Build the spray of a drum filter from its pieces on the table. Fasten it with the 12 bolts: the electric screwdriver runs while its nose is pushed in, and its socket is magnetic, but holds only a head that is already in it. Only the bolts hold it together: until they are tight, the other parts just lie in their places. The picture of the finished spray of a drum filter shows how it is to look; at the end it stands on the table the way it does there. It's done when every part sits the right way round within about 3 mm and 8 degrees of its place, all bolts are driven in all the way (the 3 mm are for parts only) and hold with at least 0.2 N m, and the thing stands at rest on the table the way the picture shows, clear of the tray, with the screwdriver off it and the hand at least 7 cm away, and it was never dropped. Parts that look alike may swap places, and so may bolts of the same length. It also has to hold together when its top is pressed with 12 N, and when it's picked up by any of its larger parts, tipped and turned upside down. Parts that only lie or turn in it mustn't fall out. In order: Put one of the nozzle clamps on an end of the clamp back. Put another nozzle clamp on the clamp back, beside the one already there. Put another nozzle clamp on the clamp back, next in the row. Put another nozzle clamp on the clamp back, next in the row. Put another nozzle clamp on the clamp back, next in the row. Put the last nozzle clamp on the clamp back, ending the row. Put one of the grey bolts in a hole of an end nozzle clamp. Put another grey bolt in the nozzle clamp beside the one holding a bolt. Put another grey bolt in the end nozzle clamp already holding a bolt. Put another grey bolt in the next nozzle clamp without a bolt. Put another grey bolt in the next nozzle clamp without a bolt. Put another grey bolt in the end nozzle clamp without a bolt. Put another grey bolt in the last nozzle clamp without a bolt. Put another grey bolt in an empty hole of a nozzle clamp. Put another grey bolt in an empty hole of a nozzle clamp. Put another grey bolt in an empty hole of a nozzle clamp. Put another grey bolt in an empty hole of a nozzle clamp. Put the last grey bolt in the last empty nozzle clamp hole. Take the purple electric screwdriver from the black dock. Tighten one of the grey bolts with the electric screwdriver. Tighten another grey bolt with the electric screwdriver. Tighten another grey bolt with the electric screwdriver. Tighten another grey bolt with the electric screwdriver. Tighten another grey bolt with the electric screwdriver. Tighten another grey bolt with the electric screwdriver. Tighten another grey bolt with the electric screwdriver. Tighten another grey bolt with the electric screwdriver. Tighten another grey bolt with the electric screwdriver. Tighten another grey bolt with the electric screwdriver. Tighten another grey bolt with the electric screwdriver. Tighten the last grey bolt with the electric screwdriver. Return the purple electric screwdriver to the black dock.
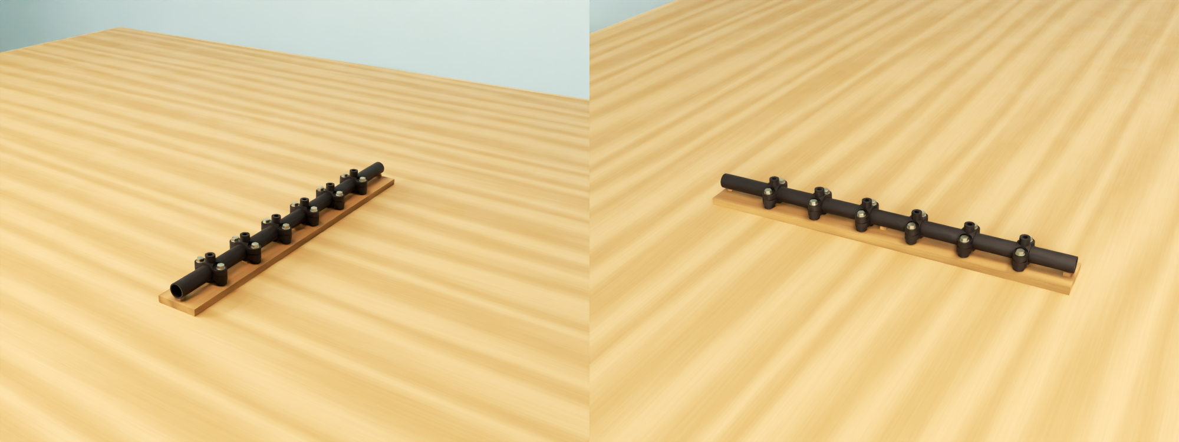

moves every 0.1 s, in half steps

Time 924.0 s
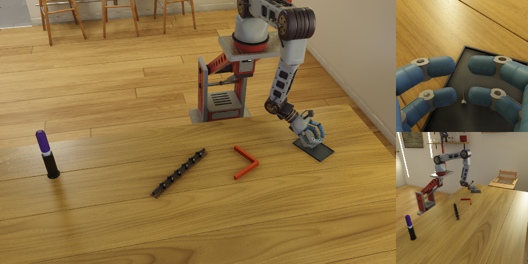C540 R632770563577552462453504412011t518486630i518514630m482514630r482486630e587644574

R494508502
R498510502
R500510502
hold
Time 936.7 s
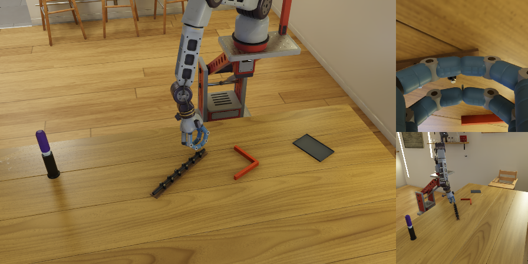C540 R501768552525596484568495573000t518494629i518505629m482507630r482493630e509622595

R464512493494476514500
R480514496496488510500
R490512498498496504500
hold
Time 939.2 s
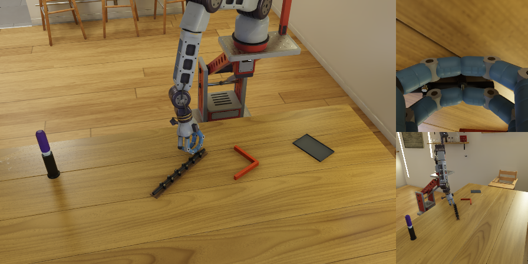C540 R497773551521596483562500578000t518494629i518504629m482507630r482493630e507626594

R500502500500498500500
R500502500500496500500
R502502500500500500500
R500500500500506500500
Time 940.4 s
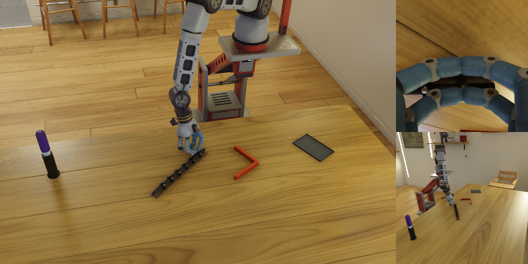C540 R497774551521596483562500578000t518494629i518504629m482507630r482493630e507627594

R500502500
hold
R502502500
hold
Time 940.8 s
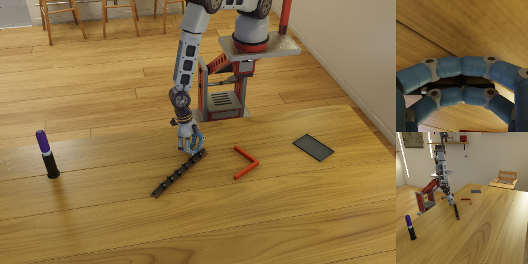C540 R498774551521596483562500579000t518494629i518504629m482507630r482493630e507627594

hold
R500500500
hold
hold
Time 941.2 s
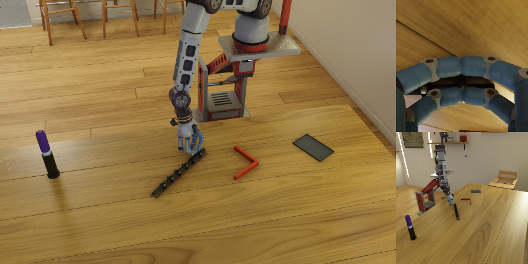C540 R498774551521596483562500579000t518494629i518504629m482507630r482493630e507627594

hold
hold
hold
hold
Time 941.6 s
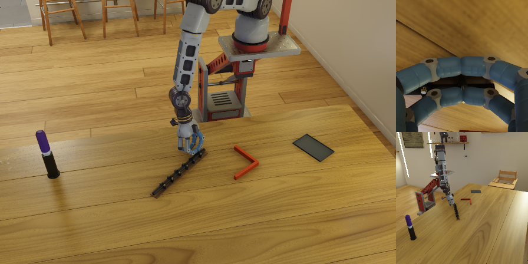C540 R498774551521596483562500579000t518494629i518504629m482507630r482493630e507627594

hold
hold
hold
hold
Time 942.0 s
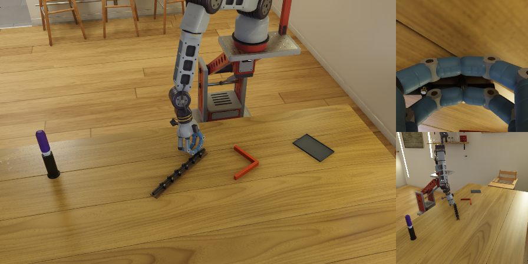C540 R498774551521596483562500579000t518494629i518504629m482507630r482493630e507627594

hold
hold
hold
hold
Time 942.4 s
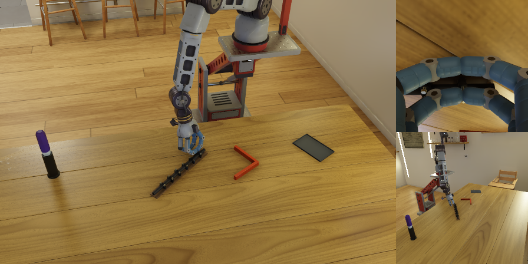C540 R498774551521596483562500579000t518494629i518504629m482507630r482493630e507627594

Rt500512491i500480485m500479483r500521483
R500500500500504500500t500511493i500483488m500481486r500519486
R500500500500508500500t500510493i500484489m500482487r500518487
Rt500507495i500488492m500486490r500514490
R500500500500504500500t500501499i500497498m500495496r500505496
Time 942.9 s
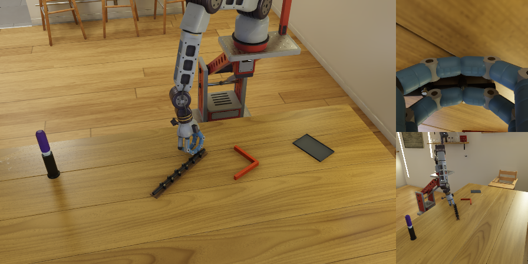C540 R498774551520596483564500576000t518494629i518504629m482507630r482493630e507627594

Rt500497501i500504501m500502500r500498500
Rt500496501i500505501m500503500r500496500
Rm500504501
Rt500499501m500502501
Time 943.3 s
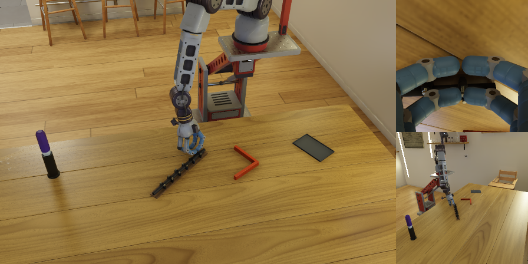C540 R498774551520596483565500576002t518490630i518509630m482509630r482491630e507627594

Rt500498500i500503500m500503500r500497500
Rt500498500m500502500r500498500
hold
Ri500502500
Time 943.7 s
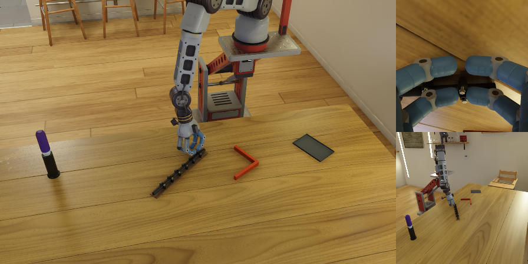C540 R498774551520596483565500576007t518488630i518511630m482512631r482488630e507627594

Rt500498500i500503500m500502500r500498500
hold
hold
hold
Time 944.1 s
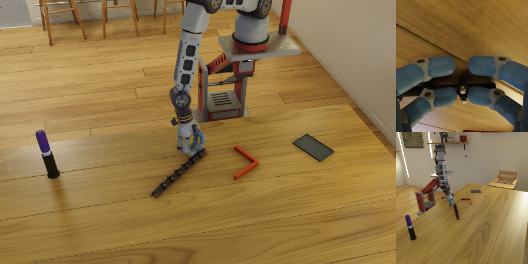C540 R498774551520596483565500576011t518486630i518514630m482514631r482486631e507627594

hold
hold
hold
hold
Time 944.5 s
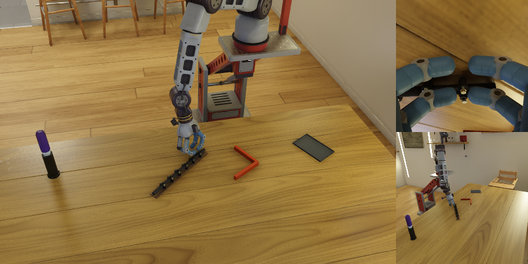C540 R498774551520596483565500576011t518486630i518514630m482514631r482486631e507627594

hold
hold
hold
hold
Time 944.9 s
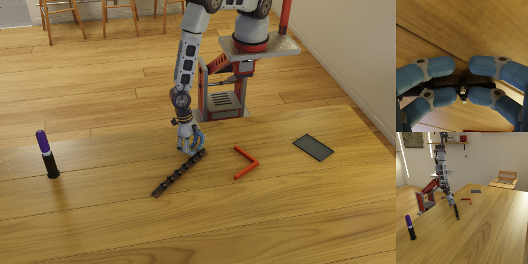C540 R498774551520596483565500576011t518486630i518514630m482514631r482486631e507627594

hold
hold
hold
hold
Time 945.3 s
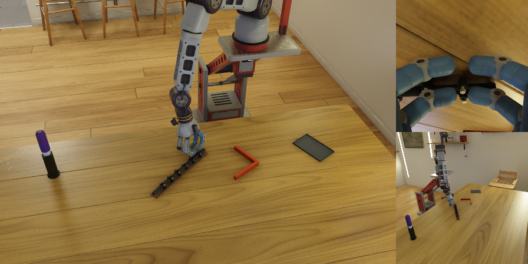C540 R498774551520596483565500576011t518486630i518514630m482514631r482486631e507627594

hold
hold
hold
hold
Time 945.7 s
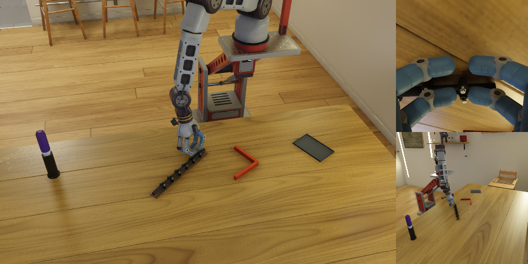C540 R498774551520596483565500576011t518486630i518514630m482514631r482486631e507627594

hold
hold
hold
hold
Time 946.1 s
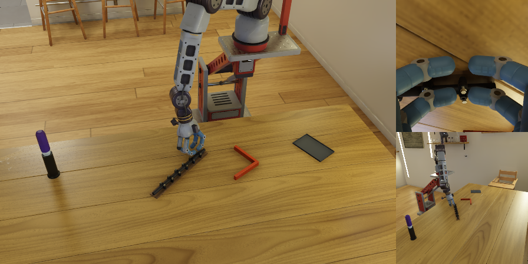C540 R498774551520596483565500576011t518486630i518514630m482514631r482486631e507627594

hold
hold
hold
hold
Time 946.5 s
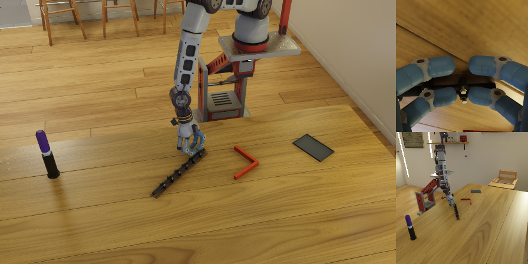C540 R498774551520596483565500576011t518486630i518514630m482514631r482486631e507627594

hold
hold
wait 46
R500480500498500502500
R498450500
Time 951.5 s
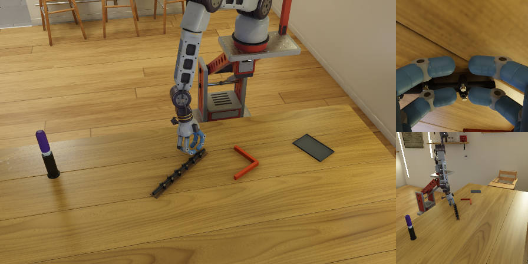C540 R498771551520596482565501576011t518486630i518514630m482514631r482486631e508626594

R496424500496500504500
R496420502494500504500
R500420502494500504500
R500422500494500504500
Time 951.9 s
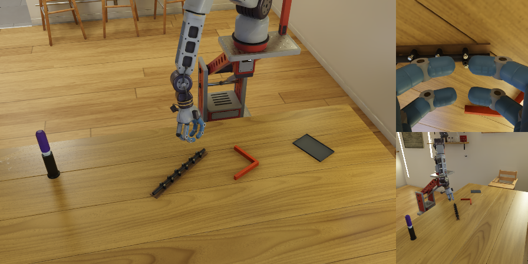C540 R497755551517596478565506576011t518486630i518514630m482514631r482486631e511613599

R502422498494500504500
R502424500492500506500
R504424500492498506500
R504422500492498506500
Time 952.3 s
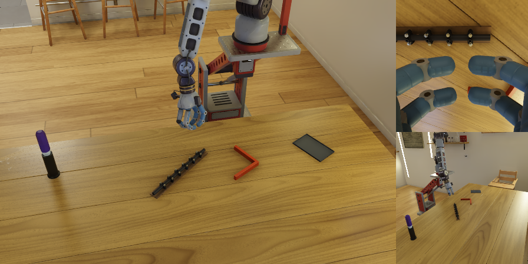C540 R497740551513595473564513576011t518486630i518514630m482514631r482486631e516600606

R502420498492500506500
R500420498492500506500
R498420498492500506500
R500418500490500506500
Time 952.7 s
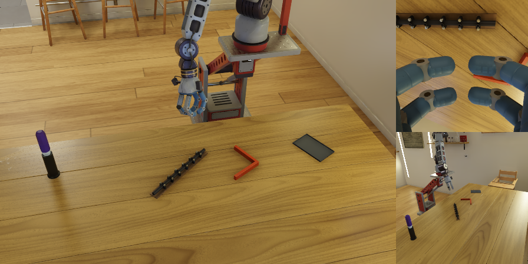C540 R497723550509594467564520575011t518486630i518514630m482514631r482486631e522588615

R500416500490500506500
R500416500490500508500
R500438500492500506500
R502468500
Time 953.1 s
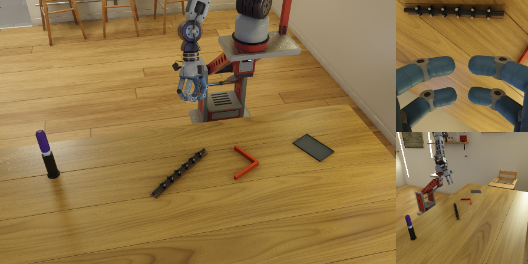C540 R497709550505592461563528573011t518486630i518514630m482514631r482486631e529579624

hold
hold
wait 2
B500498500
B500494500
